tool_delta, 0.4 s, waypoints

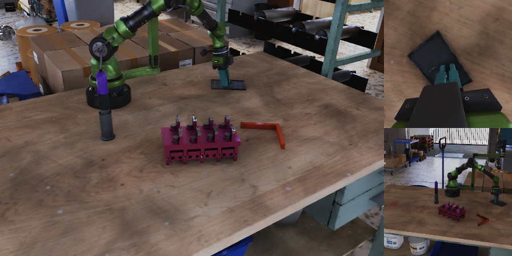R 156 612 1475, 21 97 -11, -45 0 -89, 11. Camera 631, 1 49 87, 100 -2 0

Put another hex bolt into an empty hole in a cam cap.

R495500496500552500500
